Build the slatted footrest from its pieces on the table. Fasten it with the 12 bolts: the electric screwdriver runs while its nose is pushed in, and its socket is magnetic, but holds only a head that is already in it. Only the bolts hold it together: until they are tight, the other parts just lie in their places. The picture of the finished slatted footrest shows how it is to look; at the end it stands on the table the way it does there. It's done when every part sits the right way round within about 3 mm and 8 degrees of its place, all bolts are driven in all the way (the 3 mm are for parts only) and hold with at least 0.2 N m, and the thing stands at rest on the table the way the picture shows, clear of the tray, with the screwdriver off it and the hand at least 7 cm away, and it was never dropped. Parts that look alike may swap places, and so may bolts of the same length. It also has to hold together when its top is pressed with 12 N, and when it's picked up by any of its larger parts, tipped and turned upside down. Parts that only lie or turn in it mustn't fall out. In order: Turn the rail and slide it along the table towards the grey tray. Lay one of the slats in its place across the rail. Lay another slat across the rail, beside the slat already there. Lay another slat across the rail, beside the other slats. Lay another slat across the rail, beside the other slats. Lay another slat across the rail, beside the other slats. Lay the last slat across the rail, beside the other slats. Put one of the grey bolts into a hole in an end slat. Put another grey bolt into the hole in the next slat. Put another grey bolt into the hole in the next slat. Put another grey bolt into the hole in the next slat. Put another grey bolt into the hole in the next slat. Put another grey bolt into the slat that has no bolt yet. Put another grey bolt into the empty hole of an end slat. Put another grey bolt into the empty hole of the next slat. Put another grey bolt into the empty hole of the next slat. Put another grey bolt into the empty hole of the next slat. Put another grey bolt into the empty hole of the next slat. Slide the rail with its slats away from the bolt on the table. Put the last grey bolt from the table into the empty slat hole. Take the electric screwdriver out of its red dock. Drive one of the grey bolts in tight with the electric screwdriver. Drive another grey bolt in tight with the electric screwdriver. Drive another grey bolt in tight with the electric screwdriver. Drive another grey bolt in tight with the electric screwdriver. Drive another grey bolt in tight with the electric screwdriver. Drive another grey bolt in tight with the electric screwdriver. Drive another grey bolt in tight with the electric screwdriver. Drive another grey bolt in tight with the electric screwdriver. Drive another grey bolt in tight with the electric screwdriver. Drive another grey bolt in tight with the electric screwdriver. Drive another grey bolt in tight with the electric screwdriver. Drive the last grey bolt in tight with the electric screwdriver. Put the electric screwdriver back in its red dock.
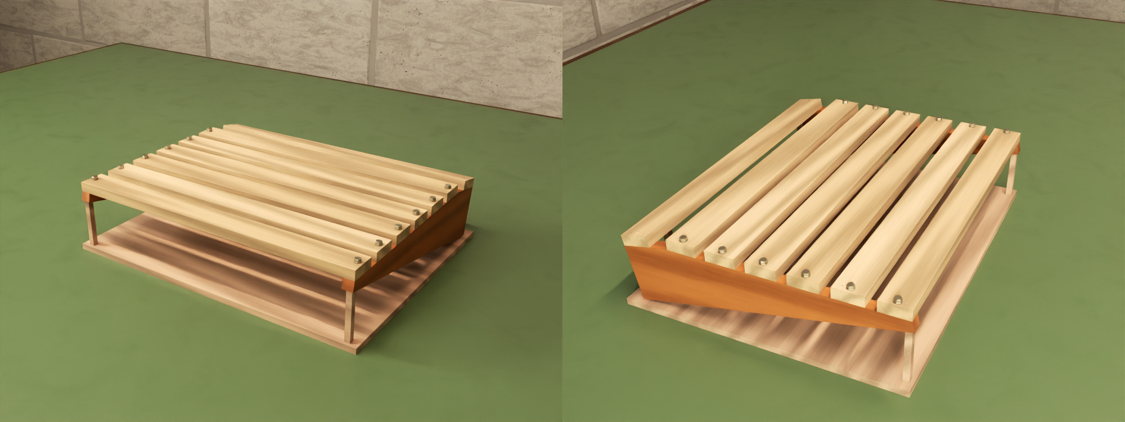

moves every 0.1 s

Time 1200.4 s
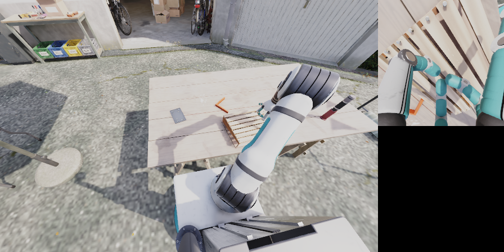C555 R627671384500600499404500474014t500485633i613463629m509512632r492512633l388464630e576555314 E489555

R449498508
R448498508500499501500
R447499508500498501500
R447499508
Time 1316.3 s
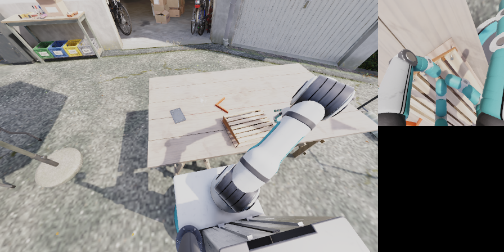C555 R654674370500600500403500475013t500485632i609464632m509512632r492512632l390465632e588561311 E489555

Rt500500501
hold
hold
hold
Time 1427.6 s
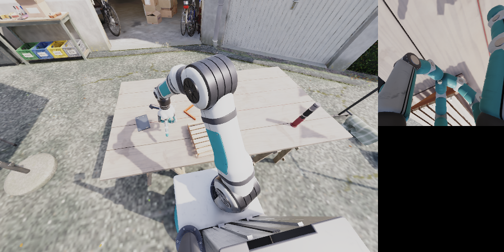C555 R468671373500600500595500531001t500492631i597469640m504506631r495507632l402468640e511546307 E489555

R548498473500502499500
R547499473500502500500
R547500473499502500500
R548501474499502499500
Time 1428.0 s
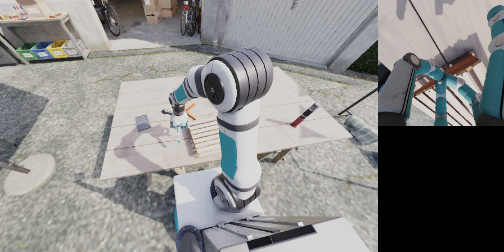C555 R487671362500600500596500528001t500492631i597469640m504506631r495507632l402468640e521538298 E489555

R546504475500502499500
R542508476500502500500
R537511479
R529511484500501499500
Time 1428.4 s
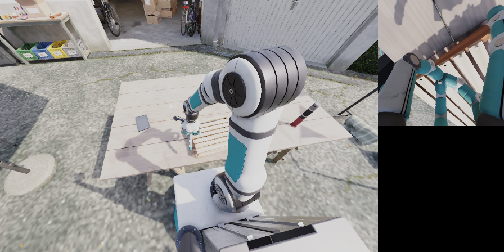C555 R504675352499600500597501526001t500492631i597469640m504506631r495507632l402468640e528534292 E489555

R520510489500501499500
R512508493
hold
R502500499
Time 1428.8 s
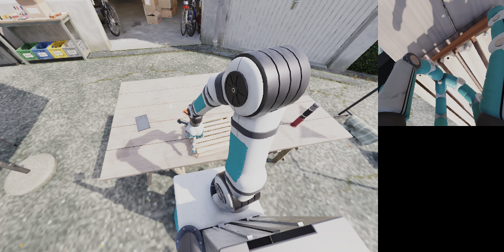C555 R508678350500600500597500525001t500492631i597469640m504506631r495507632l402468640e529534292 E489555

hold
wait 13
R500502502
R499507505
R498511508
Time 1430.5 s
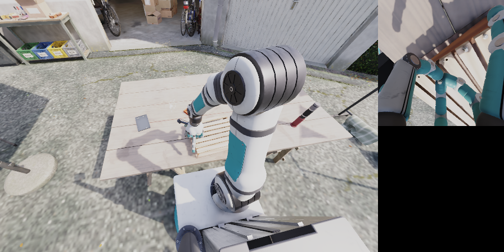C555 R508679351500600500597500525001t500492631i597469640m504506631r495507632l402468640e529535294 E489555

R497515510
R498513508
R499509503
R500503501
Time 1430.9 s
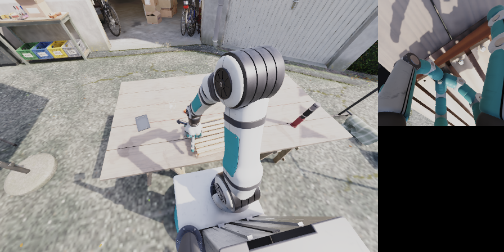C555 R506684354500600499597500525001t500492631i597469640m504506631r495507632l402468640e526538300 E489555

R501500500
hold
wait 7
R501500499
R502501499
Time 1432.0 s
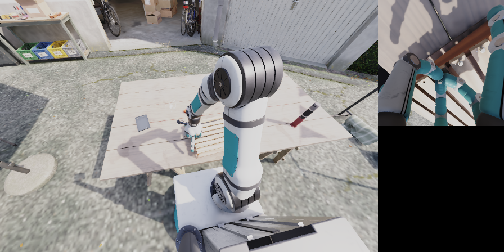C555 R506685354500600500597500525001t500492631i597469640m504506631r495507632l402468640e526538300 E489555

R502502499
R502503499
R501504499
R501502499
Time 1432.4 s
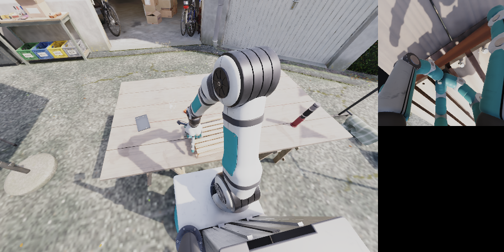C555 R507686354500600500597500525001t500492631i597469640m505506631r494507631l402468640e526538302 E489555

hold
Rt500501500
hold
hold
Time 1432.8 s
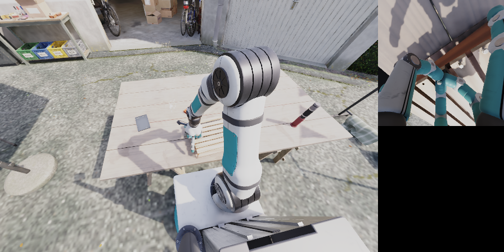C555 R507686354500600500597500525000t500492631i597469640m504505631r495507631l402468640e526538302 E489555

hold
hold
hold
hold
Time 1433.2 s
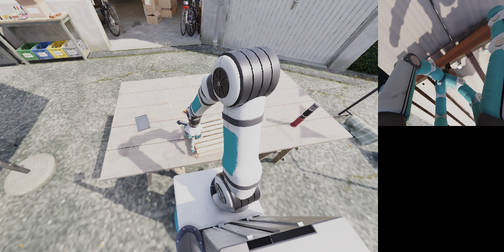C555 R507686354500600500597500525000t500492631i597469640m504505631r495507631l402468640e526538302 E489555

hold
R501501499
R501502499
hold
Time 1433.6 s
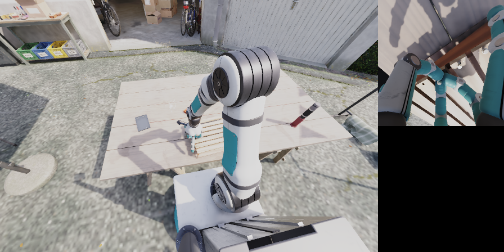C555 R507686354500600500597500525000t500492631i597469640m504505631r495507631l402468640e526538302 E489555

Rr501499500
hold
hold
hold
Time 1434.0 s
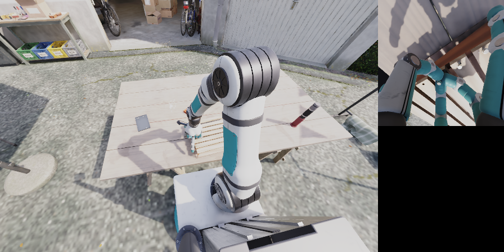C555 R507686354500600500597500525000t500492631i597469640m504505631r495507631l402468640e526538302 E489555

hold
hold
hold
hold
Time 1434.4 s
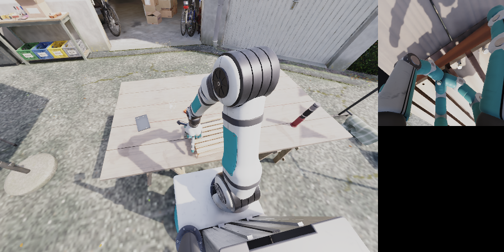C555 R507686354500600500597500525000t500492631i597469640m504505631r495507631l402468640e526538302 E489555

R501501499
R501497499
R501494499
R501494500
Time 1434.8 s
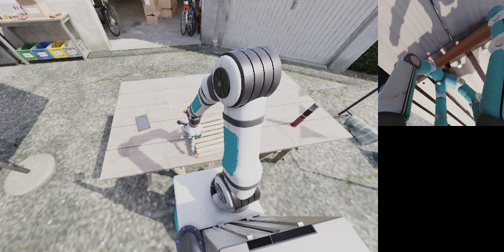C555 R507685354500600500597500525000t500492631i597469640m505505631r495507632l402468640e526538301 E489555

hold
Rr501499499
hold
hold
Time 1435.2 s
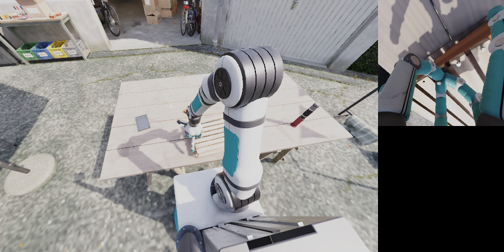C555 R507685354500600500597500525000t500492631i597469640m505505631r495507632l402468640e526538300 E489555

hold
hold
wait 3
R502497499
R502494499
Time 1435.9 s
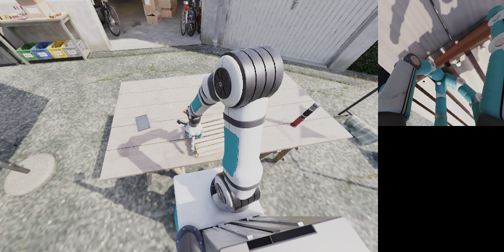C555 R507684354500600500597500525000t500492631i597469640m505505631r495507632l402468640e526538300 E489555

R501490499
R501487499
R501486499
R501486499
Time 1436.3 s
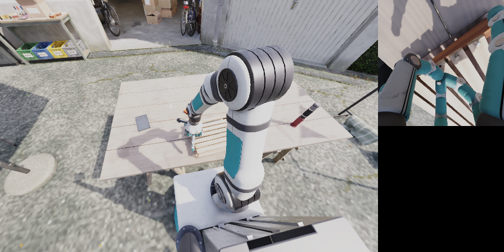C555 R507680354500600500597500525000t500492631i597469640m505505631r495507632l402468640e528536296 E489555

R501488500
R501491500
R501495500
hold
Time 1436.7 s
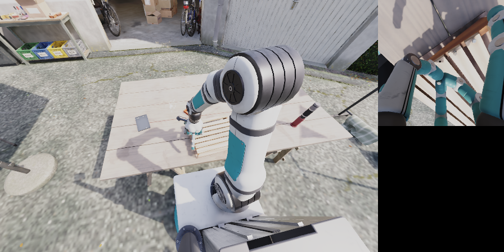C555 R507676354500600500597500525000t500492631i597469640m505505631r495507632l402468640e529535293 E489555

hold
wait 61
R501500498
R502501496
R503501494
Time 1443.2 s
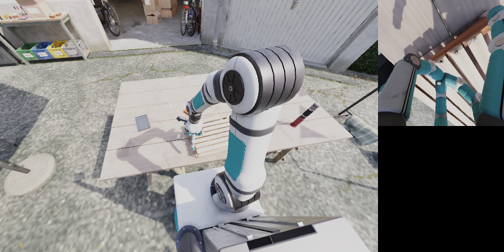C555 R507677353500600500597500525000t500492631i597469640m505505631r495507632l402468640e529535293 E489555

R503502492
R503502492
R503501494
R503500497
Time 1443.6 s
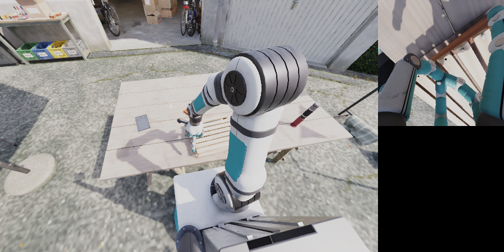C555 R508678351500600500597500525000t500492631i597469640m505505631r495507632l402468640e529534292 E489555

R502500498
hold
R501499499
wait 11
R500502501
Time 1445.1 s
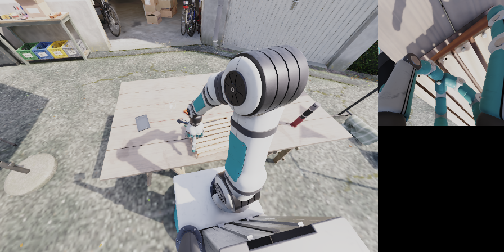C555 R508678351500600500597500525000t500492631i597469640m505505631r495507632l402468640e529534292 E489555

R499506504
R498511507
R498514509
R498513507
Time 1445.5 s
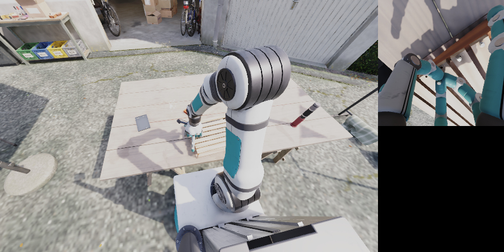C555 R507683354500600499597500525000t500492631i597469640m505505631r495507632l402468640e527536298 E489555

R499509503
R500505500
hold
hold
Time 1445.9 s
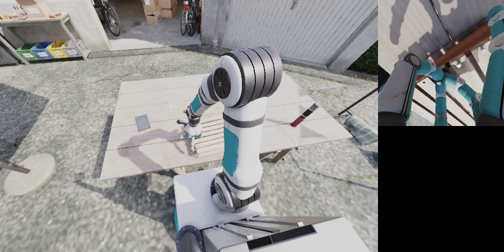C555 R506685354500600500597500525000t500492631i597469640m505505631r495507632l402468640e526538301 E489555

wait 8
R501500500
R501501501
R501503501
R501503500
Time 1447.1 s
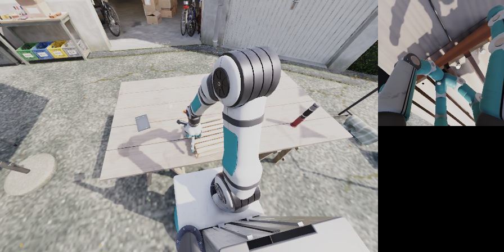C555 R506686355500600500597500525000t500492631i597469640m505505631r495507632l402468640e526538302 E489555

hold
R501500499
hold
hold
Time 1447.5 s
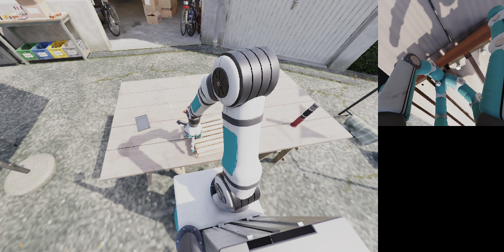C555 R506686355500600500597500525000t500492631i597469640m505505631r495507631l402468640e526539302 E489555

hold
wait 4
R501499499
R501496499
R500494499
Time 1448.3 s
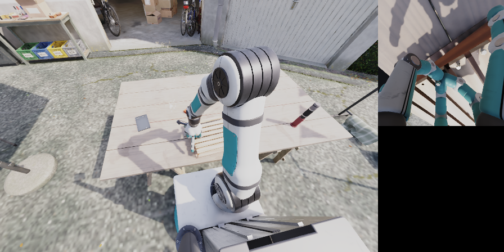C555 R506686355500600500597500525000t500492631i597469640m505505631r495507632l402468640e526538301 E489555

hold
hold
hold
hold
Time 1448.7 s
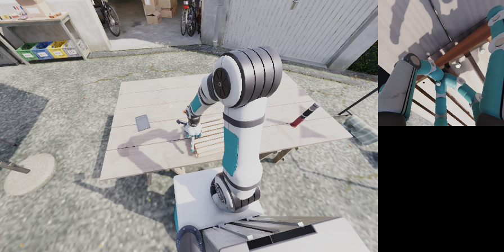C555 R506685355500600500597500525000t500492631i597469640m505505631r495507632l402468640e526538301 E489555

hold
hold
hold
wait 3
R502500499
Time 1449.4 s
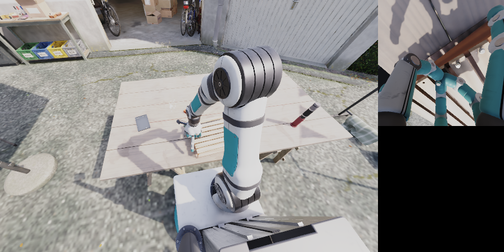C555 R506685355500600500597500525000t500492631i597469640m505505631r495507632l402468640e526538301 E489555

R503500499
R503501499
R502502499
R501503499
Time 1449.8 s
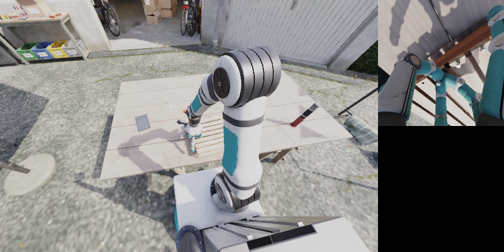C555 R507686355500600500597500525000t500492631i597469640m505505631r495507632l402468640e526538301 E489555

R501502499
R501501500
hold
Rm499500500
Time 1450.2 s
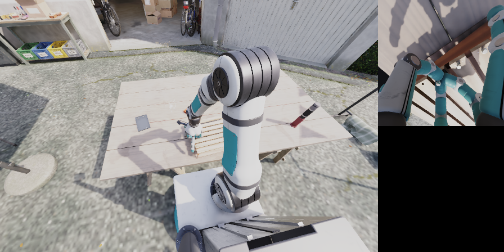C555 R507686355500600500597500525000t500492631i597469640m504505631r495507631l402468640e526538302 E489555

hold
hold
hold
hold
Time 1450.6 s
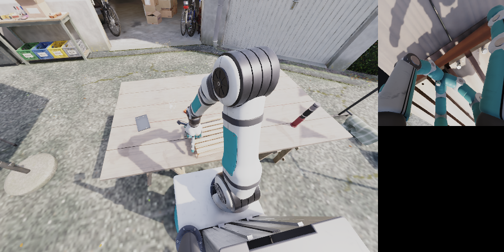C555 R507686355500600500597500525000t500492631i597469640m504505631r495507631l402468640e526538302 E489555

hold
hold
hold
Rm499500500r501500500
Rt500499500m500501500r500501500
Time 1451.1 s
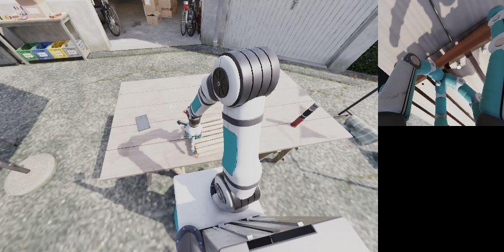C555 R507686355500600500597500525000t500492631i597469640m504505631r495507631l402468640e526538302 E489555

Rm501501500r499501500
Rt500498500
Rt500498500m502502500r499502500
Rt500494501m503504501r497505501
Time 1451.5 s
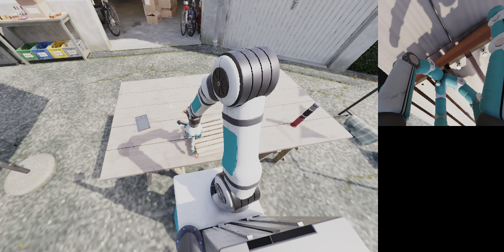C555 R507686355500600500597500525001t500491631i597469640m505505630r494507630l402468640e526539302 E489555

Rt500492502i507498496m504507502r496506502l493498496
Rt500491502i511496493m504507502r496506502l490497493
Rt500492502i512496491m503505502r496505502l489497492
R501500499t500499501i509497493m503504503r496505503l492497493
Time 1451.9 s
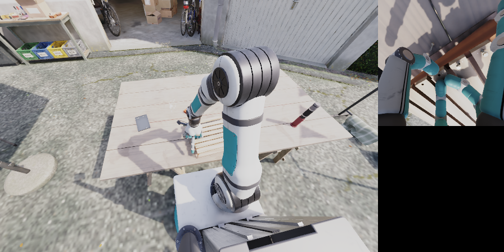C555 R507686355500600500597500525016t500481633i608465633m508511631r491512631l392465633e526539302 E489555

Rt500502500i506498495m502504503
R501499499m503504503r497504503l497499497
R501497499
R501493499m502504503r498503503
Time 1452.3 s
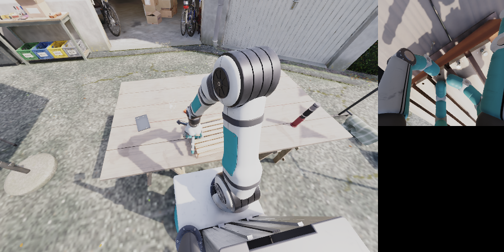C555 R507685355500600500597500525020t500483632i613463629m511514633r489516633l388464630e526538301 E489555

R501485500m501502501r500501501l499500499
R501478496t500502500m498498499r502497499
R502472485t500501499m498497498r502497498
R502473479t500503498i497501502m498496497r502497497l505501504
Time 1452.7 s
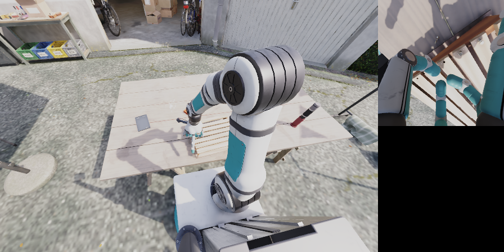C555 R507676351500600500597500525017t500485632i612464630m509513633r490514633l388464629e529535293 E489555

R501484486i495502504m498497498r502497498l506502505
Ri494502505l506502505
Rt500501500i494502505l506502504
Ri494502505l505502504
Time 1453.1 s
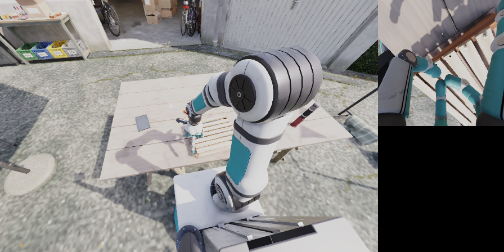C555 R507674349500600500597500525012t500487631i605466635m508511631r492512631l395466635e530533288 E489555

Rt500498502i505498495m501501501r500501501l494498496
Rt500498502i508497493l491497493
hold
Rr500500501
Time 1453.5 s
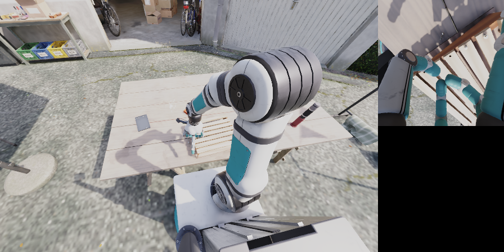C555 R507674349500600500597500525014t500485633i612463630m509512632r491512632l389464631e530533288 E489555

Rm500500501l497499497
Rl497499497
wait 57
Rt500493506m504506506r495506506
Rt500477514m517524516r482523516
Rt500453518m528539518r471539518
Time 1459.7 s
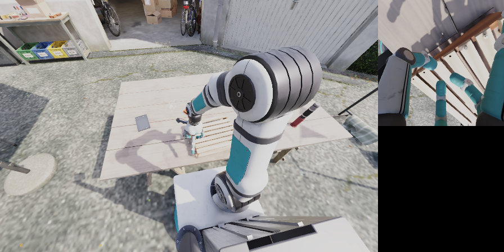C555 R507674349500600500597500525045t500470643i612463629m518525644r482525644l388464630e530533288 E489555

Rt500440510m534547510r466547510
Rm528539499r472539499
Rt500476496r485521496
Rt500487496m509512496r491512496
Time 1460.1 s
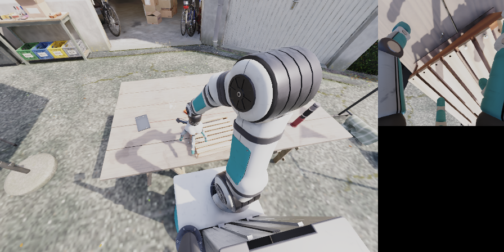C555 R507674349500600500597500525152t500417649i612463629m550569648r451568649l388464630e530533288 E489555

hold
Rm502503499r497504498
Rt500498499
Rt500498499
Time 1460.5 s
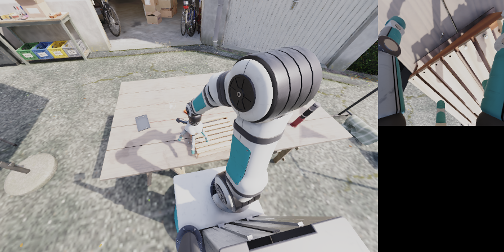C555 R507674349500600500597500525158t500410647i612463629m552573647r447572647l388464630e530533288 E489555

R502499500500499500500t500503500m499499500r501499500l499500499
R502499500500494500500t500507500m497496500r503496500
R502499500500487499500t500510500m495493500r505493500
R502498501500478498500t500510500m494492500r506492500
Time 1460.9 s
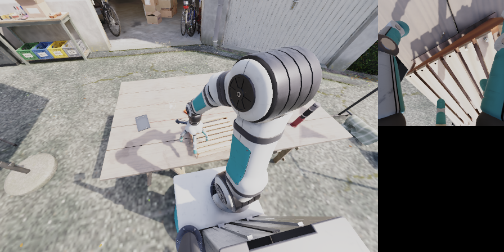C555 R507674349501600500593499538148t500419647i612463629m548567647r451567647l389464631e530533288 E489555

R502498501500469497500t500509500m494492500r506492500
R503498502499460497500t500507500m494492500r506492500
R503498502499455496500t500505500m494492500r507491500
R503498503498454496500t500505500m494492500r507491500
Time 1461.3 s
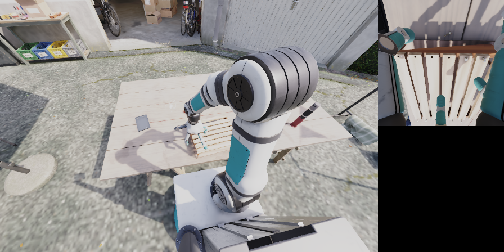C555 R508673350507600501555496583126t500428647i612463629m541557647r459556647l389464631e529533288 E489555

R503497503498453496500t500506500m494492500r507491500
R504497503497453496500t500507500m494492500r506492500
R504497503497453495500t500507500m498497500r502496500
R504498503496453495500t500507500m498497500r502497500
